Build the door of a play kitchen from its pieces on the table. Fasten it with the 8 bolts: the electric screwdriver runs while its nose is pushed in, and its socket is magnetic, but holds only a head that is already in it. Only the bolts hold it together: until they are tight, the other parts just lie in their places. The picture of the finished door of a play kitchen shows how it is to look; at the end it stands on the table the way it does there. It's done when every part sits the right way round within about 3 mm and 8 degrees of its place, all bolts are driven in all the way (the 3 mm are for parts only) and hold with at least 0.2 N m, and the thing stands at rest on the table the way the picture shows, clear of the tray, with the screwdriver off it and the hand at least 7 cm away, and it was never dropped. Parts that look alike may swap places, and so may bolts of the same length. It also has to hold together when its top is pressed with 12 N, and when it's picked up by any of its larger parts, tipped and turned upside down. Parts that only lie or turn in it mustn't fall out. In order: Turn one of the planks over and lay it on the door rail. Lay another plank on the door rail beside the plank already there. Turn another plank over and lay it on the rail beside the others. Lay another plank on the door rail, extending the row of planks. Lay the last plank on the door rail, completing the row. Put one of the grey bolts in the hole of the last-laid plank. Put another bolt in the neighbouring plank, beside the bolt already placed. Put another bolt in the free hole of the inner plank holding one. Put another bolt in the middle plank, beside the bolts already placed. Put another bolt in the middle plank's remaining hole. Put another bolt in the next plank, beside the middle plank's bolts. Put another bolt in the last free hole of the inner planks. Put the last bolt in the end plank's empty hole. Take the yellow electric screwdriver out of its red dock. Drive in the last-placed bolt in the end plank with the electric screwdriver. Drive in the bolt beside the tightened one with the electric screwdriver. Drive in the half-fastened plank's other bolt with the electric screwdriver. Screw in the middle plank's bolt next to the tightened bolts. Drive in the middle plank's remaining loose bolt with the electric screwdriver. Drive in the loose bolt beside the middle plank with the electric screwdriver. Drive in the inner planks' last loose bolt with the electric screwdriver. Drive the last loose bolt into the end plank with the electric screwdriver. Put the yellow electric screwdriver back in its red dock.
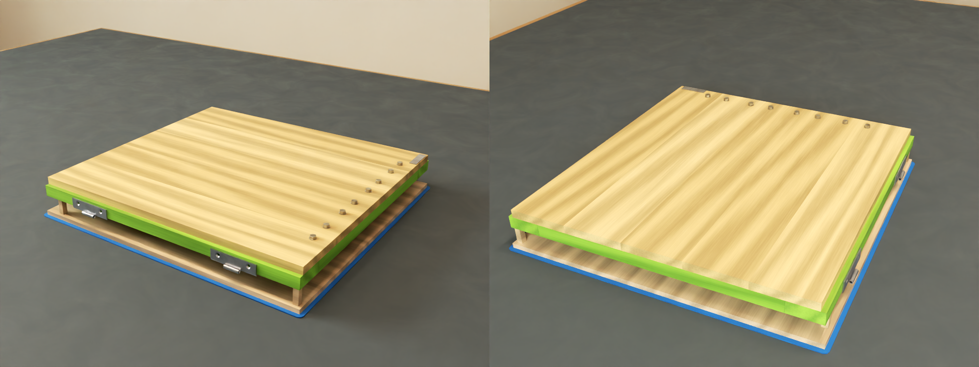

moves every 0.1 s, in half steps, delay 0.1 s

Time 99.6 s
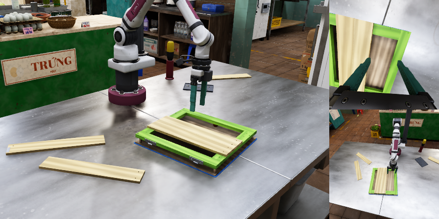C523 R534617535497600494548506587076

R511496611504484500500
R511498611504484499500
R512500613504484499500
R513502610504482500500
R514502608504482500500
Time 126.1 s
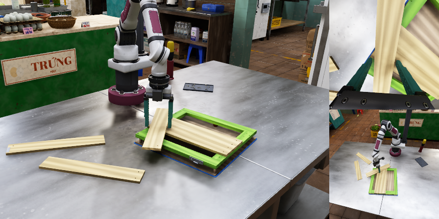C523 R497626507501600500599499487067

R501498502500500500460
R500500500500500500460
R500500500500500500490
R500500500500500500490
R500500500500500500490
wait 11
R501494497500496500500
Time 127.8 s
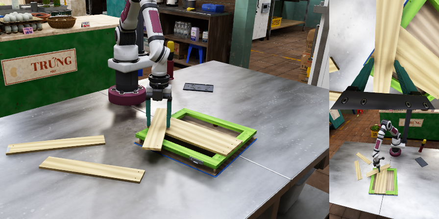C523 R497626507501600500599499487056

R505484492500490500500
R512478481499478498500
R520478467501466497500
R525484457501454497500
R527492452500446496500
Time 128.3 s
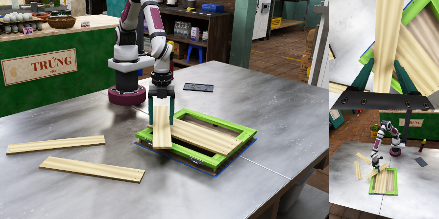C523 R501621501502600501599498511056

R528496449499444496500
R527500447499444496500
R527502447500444496500
R528502449500444496500
R529506451500446496500
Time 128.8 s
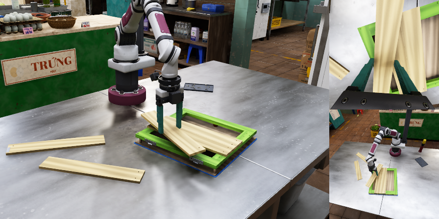C523 R508621488504600504581495558056

R526514454500452496500
R517520466499464496500
R511524479499478498500
R507518489497488499500
R502510495
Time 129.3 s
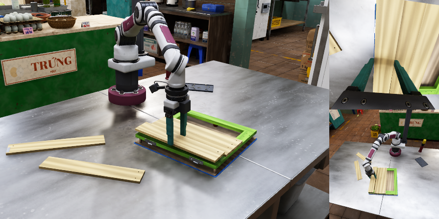C523 R513625480504600506561493579056

R499502498500500500500
hold
hold
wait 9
R501500502
R504504505
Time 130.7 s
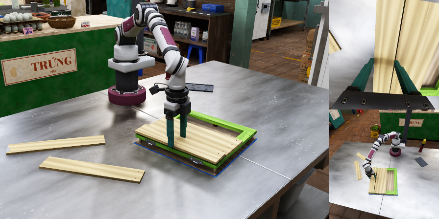C523 R513626480504600506561493579056

R507506506
R506506504
R503504503
R501502502
hold
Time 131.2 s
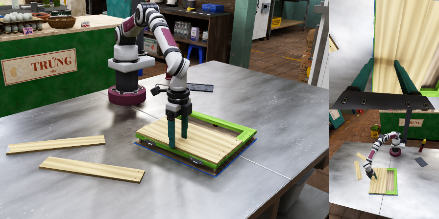C523 R514627481504600506561493579056

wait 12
R500500500500500500514
R500500500500500500511
hold
hold
hold
hold
